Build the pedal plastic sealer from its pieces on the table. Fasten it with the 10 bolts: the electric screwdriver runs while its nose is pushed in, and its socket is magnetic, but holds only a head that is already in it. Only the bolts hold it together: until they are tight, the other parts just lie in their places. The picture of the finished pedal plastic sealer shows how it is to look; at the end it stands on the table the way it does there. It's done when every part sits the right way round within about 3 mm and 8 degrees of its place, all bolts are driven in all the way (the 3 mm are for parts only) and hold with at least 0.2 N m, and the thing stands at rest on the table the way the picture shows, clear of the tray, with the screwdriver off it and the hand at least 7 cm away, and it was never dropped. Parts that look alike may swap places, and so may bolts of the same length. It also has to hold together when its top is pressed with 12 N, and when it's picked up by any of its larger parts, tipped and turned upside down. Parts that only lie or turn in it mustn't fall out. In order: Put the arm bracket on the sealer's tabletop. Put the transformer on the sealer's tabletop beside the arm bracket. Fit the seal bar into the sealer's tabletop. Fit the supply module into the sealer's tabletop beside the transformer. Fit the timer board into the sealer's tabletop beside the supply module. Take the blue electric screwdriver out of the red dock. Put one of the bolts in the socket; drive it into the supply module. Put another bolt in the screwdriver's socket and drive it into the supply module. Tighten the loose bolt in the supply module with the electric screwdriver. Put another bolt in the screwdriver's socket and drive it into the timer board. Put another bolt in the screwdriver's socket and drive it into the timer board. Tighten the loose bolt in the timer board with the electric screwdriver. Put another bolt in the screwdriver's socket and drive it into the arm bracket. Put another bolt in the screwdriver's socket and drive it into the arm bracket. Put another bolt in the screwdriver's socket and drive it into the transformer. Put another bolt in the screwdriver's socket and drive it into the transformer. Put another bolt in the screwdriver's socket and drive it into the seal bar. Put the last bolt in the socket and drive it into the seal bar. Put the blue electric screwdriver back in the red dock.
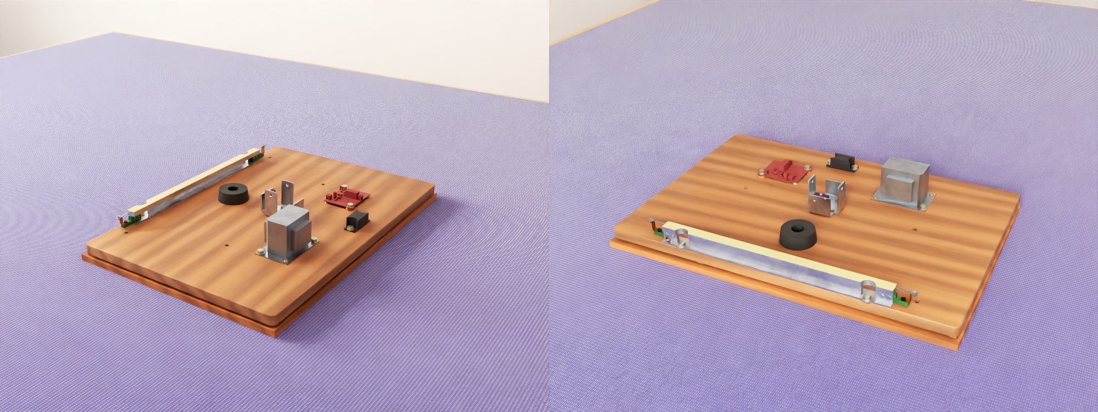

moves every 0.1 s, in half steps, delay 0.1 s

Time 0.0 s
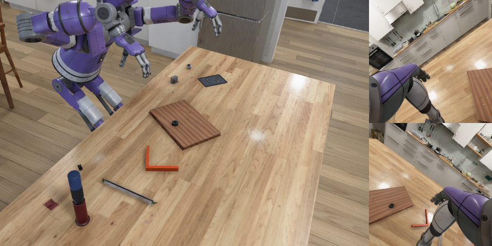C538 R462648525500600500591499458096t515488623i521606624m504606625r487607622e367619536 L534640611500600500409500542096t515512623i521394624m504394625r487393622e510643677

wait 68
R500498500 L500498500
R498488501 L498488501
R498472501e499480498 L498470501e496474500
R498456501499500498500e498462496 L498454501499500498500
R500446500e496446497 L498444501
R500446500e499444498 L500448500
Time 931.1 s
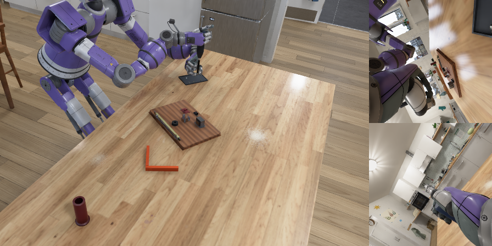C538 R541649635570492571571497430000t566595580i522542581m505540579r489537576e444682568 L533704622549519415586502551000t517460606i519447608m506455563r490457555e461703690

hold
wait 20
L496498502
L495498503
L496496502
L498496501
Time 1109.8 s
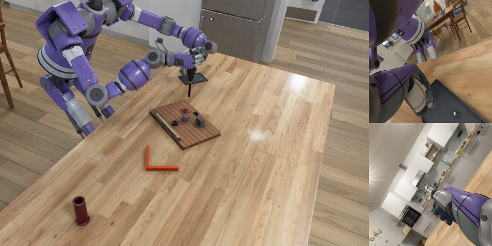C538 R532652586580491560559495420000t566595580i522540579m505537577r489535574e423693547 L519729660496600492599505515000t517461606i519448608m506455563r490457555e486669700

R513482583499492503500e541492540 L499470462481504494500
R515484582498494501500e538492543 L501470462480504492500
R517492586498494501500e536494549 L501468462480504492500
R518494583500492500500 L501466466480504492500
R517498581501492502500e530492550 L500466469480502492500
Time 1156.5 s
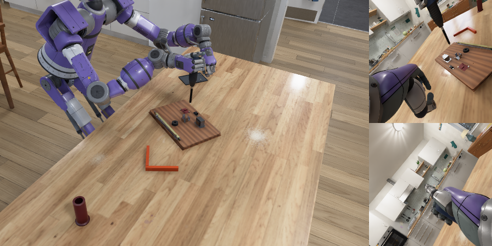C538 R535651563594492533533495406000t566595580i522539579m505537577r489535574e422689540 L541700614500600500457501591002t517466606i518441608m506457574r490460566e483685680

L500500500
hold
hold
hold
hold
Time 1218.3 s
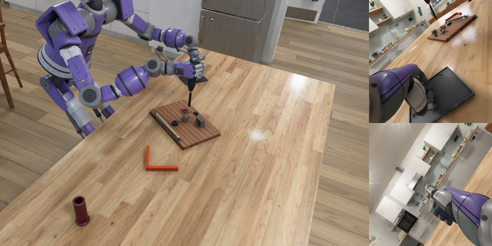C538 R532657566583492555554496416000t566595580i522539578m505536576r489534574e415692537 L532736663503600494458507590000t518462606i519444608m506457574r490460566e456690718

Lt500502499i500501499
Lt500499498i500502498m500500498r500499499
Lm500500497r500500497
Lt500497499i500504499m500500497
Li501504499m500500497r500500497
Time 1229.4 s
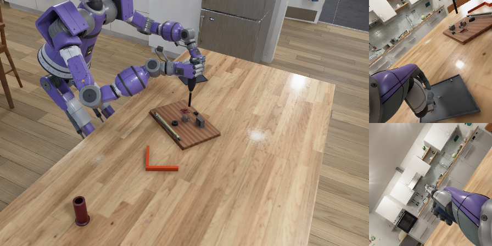C538 R532657566583492555554496416000t566595580i522539578m505536576r489534574e415692537 L532726666502600497427504568001t518465606i518441608m506457574r490460566e452686725

L496500500502440504500
L496500500502442504500
L496498500504442503500
L496498500504440503500
L496498500503440501500
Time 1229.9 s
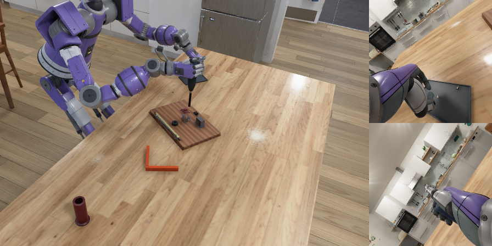C538 R532657566583492555554496416000t566595580i522539578m505536576r489534574e415692537 L531725666501600499402501522001t518465606i518441608m506457574r490460566e450695718

L496500500503442501500
L496502500503442501500
L493502499502440499500
L493500499504440498500
L495500498504440498500
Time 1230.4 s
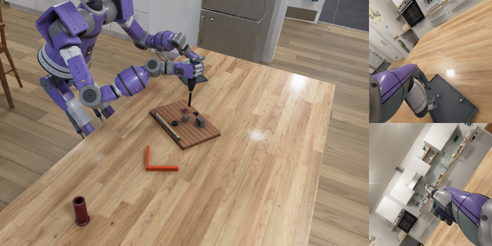C538 R532657566583492555554496416000t566595580i522539578m505536576r489534574e415692537 L530725667502600501405502469001t518465606i518441608m506457574r490460566e452703704

L495500498504442498500
L495500498504442498500
L495500498504442498500
L495502498503442496500e512514422
L495502498504448498500e496522401
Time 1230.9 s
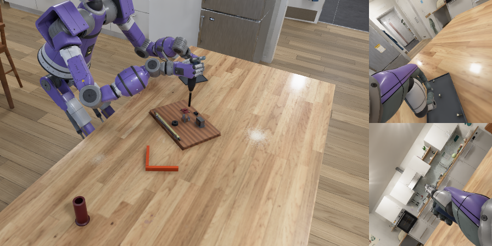C538 R532657566583492555554496416000t566595580i522539578m505536576r489534574e415692537 L528725667503600504433505425001t518465606i518441608m506457574r490460566e456707688

L496502500504454498500e488522389
L496502500502466499500e490514411
L496502500502478499500e494504440
L498500501503488501500
hold
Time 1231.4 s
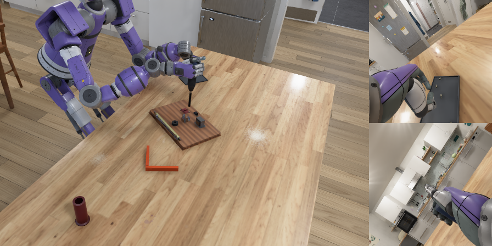C538 R532657566583492555554496416000t566595580i522539578m505536576r489534574e415692537 L527725666503600506461507408001t518465606i518441608m506457574r490460566e454710669

hold
hold
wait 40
L500500500500502500500
L500500500500508500500
L502500499498516501500
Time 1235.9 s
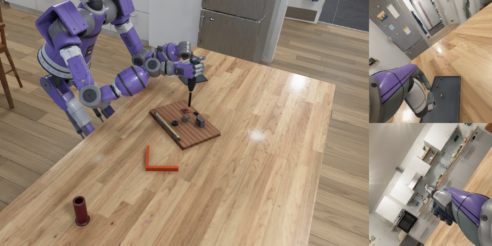C538 R532657566583492555554496416000t566595580i522539578m505536576r489534574e415692537 L528725667502600507460507408001t518465606i518441608m506457574r490460566e453710669

L503500501498528501500
L505500502498540501500
L505498502497550504500
L505498502497554504500
L505500502497558504500
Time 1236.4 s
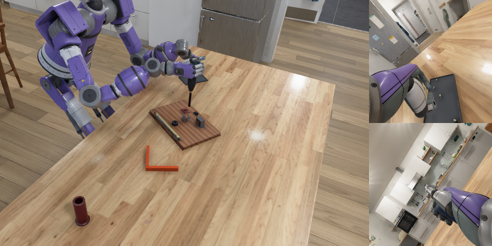C538 R532657566583492555554496416000t566595580i522539578m505536576r489534574e415692537 L529725667502600504433505426001t518465606i518441608m506457574r490460566e450711678

L505502502496560502500
L505500502496560502500
L505500502496558502500
L505500502496558502500
L505500502496558502500
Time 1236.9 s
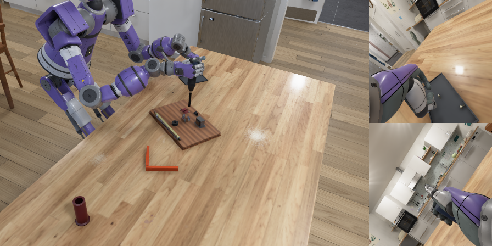C538 R532657566583492555555496416000t566595580i522539578m505536576r489534574e415692537 L530725667501600502405502470001t518465606i518441608m506457574r490460566e446710691

L505500502497558499500
L505500502497558499500
L505500502496558497500
L505500502498560496500
L504500503498558496500
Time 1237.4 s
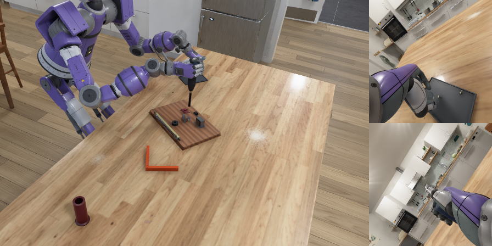C538 R532657566583492555555496416000t566595580i522539578m505536576r489534574e415692537 L532725667502600499402502522001t518465606i518441608m506457574r490460566e445705705

L504500503496558497500
L505500502496558497500
L506500504498554496500
L506500504498548496500
L505500502496540497500
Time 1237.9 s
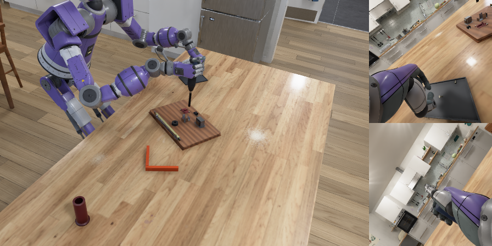C538 R532657566583492555554496416000t566595580i522539578m505536576r489534574e415692537 L533725667504600497426505567001t518465606i518441608m506457574r490460566e450698714

L503500501497528499500
L501500502499518498500
hold
hold
L500500500
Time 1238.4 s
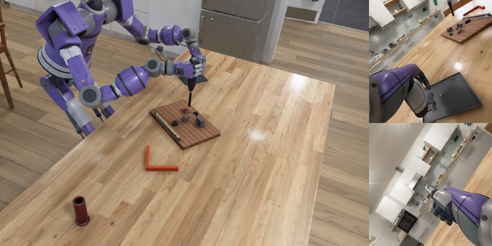C538 R532657566583492555554496416000t566595580i522539578m505536576r489534574e415692537 L534725667505600495439507579001t518465606i518441608m506457574r490460566e452696715

hold
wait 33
L495510496500502500500
L491524491501506502500
L487538488501508502500
L487542488500510500500
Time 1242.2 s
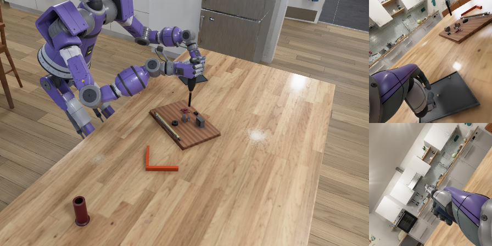C538 R532657566583492555554496416000t566595580i522539578m505536576r489534574e415692537 L532730666504600495442506581001t518465606i518441608m506457574r490460566e451697714

L488538490
L495524496
L497514499
L500510500
hold
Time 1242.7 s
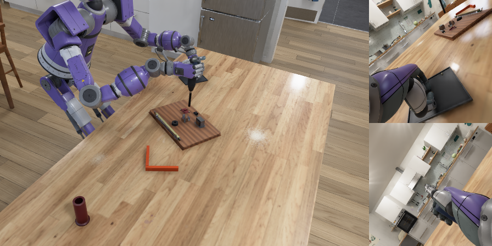C538 R532657566583492555554496416000t566595580i522539578m505536576r489534574e415692537 L531736665504600495444507583001t518465606i518441608m506457574r490460566e449698713

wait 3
Lt499501501
hold
hold
Li500501500
Lt500496500i501505500
hold
Li501505500
L498504501i500505500
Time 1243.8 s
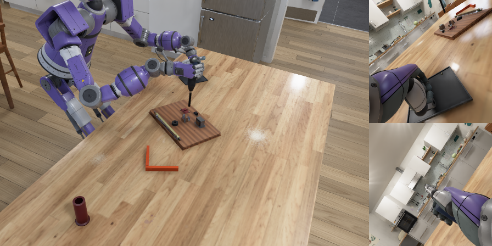C538 R532657566583492555554496416000t566595580i522539578m505536576r489534574e415692537 L531736664504600495444506583000t518461606i519446608m506457574r490460566e449698713

Lt500499500
Lt500497500
Lt500500499i500501499m500500499
Lt501497498i501504498m500500497r500500498
Li501504497r500500497
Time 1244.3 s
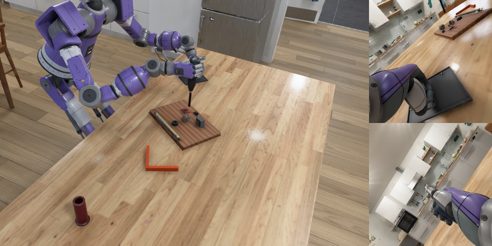C538 R532657566583492555554496416000t566595580i522539578m505536576r489534574e415692537 L531736665504600495444507583000t518461606i519448608m507456573r490460565e449698713

L500504500i501505498m500500497
Lt500496498m500500497r500500497
Lm500500497r500500497
Lm500500497
Lm500500497r500500497
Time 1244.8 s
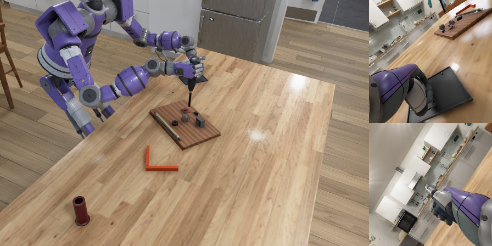C538 R532657566583492555554496416000t566595580i522539578m505536576r489534574e415692537 L531736664504600495444507583000t518461606i519448608m507456568r490460561e449698713

Lm500500497
Lm500500497r500499497e504484521
Lm500500497
Lm500499498
Lm500499498r500499499
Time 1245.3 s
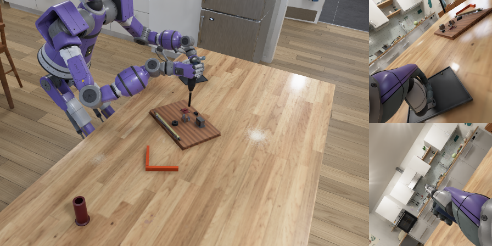C538 R532657566583492555554496416000t566595580i522539578m505536576r489534574e415692537 L531736664504600495444507583000t518461606i519448608m507455563r490458557e450696716

hold
Lr499499499
Lr499499499
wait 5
R501498506 L498502501
R503496514498498501500 L498498501
R505492531498496501500 L499488498500504500500
R507488548499496503500 L501474497501506497500
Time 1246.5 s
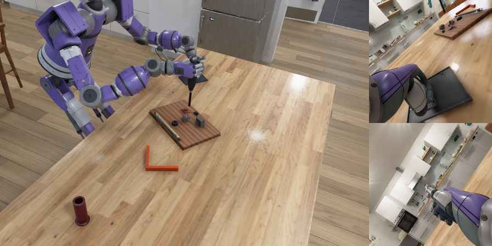C538 R533656568583492555555495417000t566595580i522539578m505536576r489534574e416692538 L531736664504600495444506583000t518461606i519448608m507455563r489457556e450696716

R509484565499494503500e528498524 L501460493501512493500
R511480575498494501500e535496529 L503450487501518488500
R511478580498494501500 L505444484501526484500
R512478581500494500500e539494536 L505444479502534479500
R512478584500492500500 L503442476503538476500
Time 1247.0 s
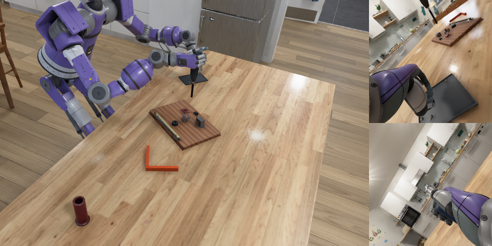C538 R535652586580493559559496420000t566595580i522539578m505536576r489534574e425692547 L532724662512599494459510591000t518461606i519449608m507455563r489457556e454692718

R511480582498492501500 L502440474502540474500
R508486581499492503500e532492540 L502440477502540474500
R509488583499492503500 L500440478502542474500
R510492585498492501500e531494547 L498440479502542474500
R512496584498492501500e527494549 L494444479502540474500
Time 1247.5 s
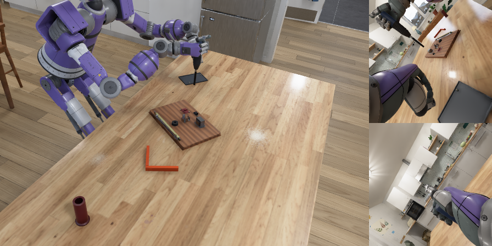C538 R538648607576492565565496424000t566595580i522538578m505536576r489534574e434691559 L533709655532594489497513599000t518461606i519449608m507455563r489457556e460687718

R512498584498492501500e526492550 L492442480503538471500
R512498584500494500500e530480541 L492442480502538470500
R511500582499494503500e533468526 L490444480502540470500
R510498571499494503500e534460514 L489448483502538472500
R507498557498494501500e529462508 L486446482503538471500
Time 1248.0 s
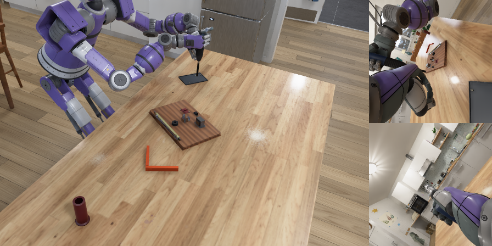C538 R541648629571493570569496428000t566595580i521538578m505536576r489534574e441685569 L532694649550583477534506594000t518461606i519449608m507455563r489457556e464683719

R504500538e520472503 L486448482502538470500
R502500521e513480500 L485446483502538470500
Re510484493 L483446484501538470500
L481448485501536470500
L482454487501536470500
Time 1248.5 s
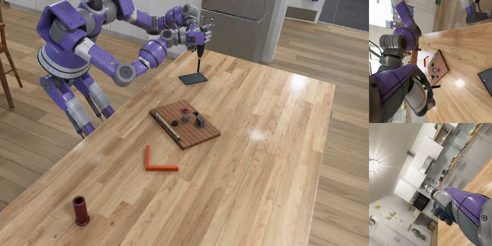C538 R542648637570492571571496429000t566595580i521538578m505536576r489534574e445681569 L528679644560569459563491577000t518461606i519449608m507455563r489457556e468680718

R500498500e504492494 L480456488502536470500
R502498499e506486490 L478456489502536470500
L476454488501534470500
L474456489501534470500
L473456491501534470500
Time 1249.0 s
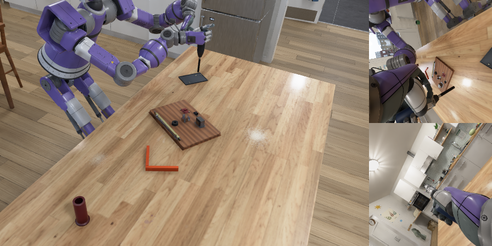C538 R542648636570492571571496430000t566595580i521538578m505536576r489534574e445679568 L522667640561553441579470554000t518461606i519449608m507455563r489457556e471676717

L474458493501534470500
Re502492495 L474464493502532472500
Re504488491 L477468494501530475500
Re504488491 L481474494499524480500
L485484497500516487500
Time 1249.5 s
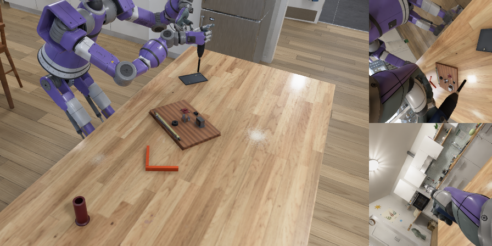C538 R542648636570492571571496430000t566595580i521538578m505536576r489534574e446678567 L516657638553539424581450531000t518461606i519449608m507455563r489457556e474674716

L491490500501508493500
L496496502501504497500t501496498
hold
hold
hold
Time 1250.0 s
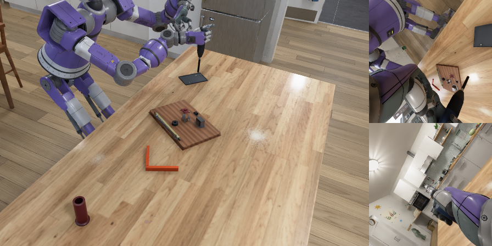C538 R542648636570493571571496430000t566595580i521538578m505536576r489534574e446678567 L514655638550537422580446526000t518461606i519449608m507455563r489457556e474673715

hold
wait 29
Li501504497
hold
hold
hold
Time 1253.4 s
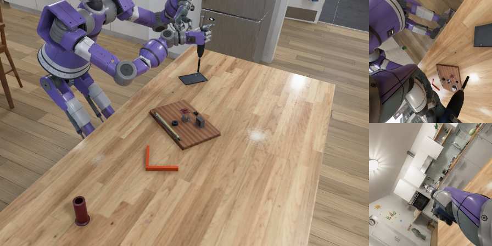C538 R542648636570493571571496430000t566595580i521538578m505536576r489534574e446678567 L514655638550537422580446526000t518461606i520449608m507455563r489457556e474673715

hold
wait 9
L499504498498500501500
L500508500496498502500
L498520501495496503500
L497532504491496505500
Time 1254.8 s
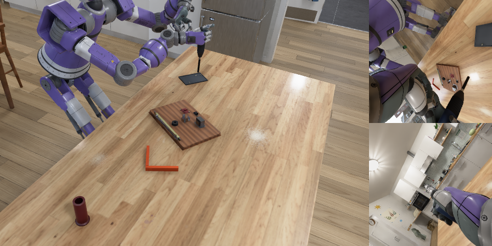C538 R542648636570493571571496430000t566595580i522538578m505536576r489534574e446678567 L514657638551536421580448528000t518461606i520449608m507455563r489457556e473675716

L497538504488496506500
L499538503488496506500
L498538501488494506500
L498540501488494506500
L498540501486494507500
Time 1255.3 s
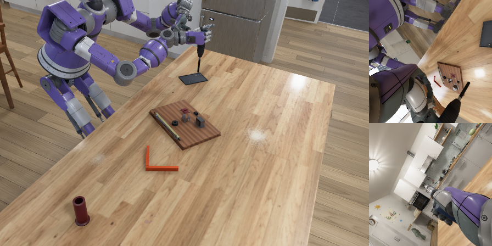C538 R542648636570493571571496430000t566595580i522538578m505536576r489534574e446678567 L514667638552530420582456537000t518461606i520449608m507455563r489457556e464685716

L498542501486494507500
L499542498487494509500
L498542496487494509500
L499542494486494507500
L501540488486494507500
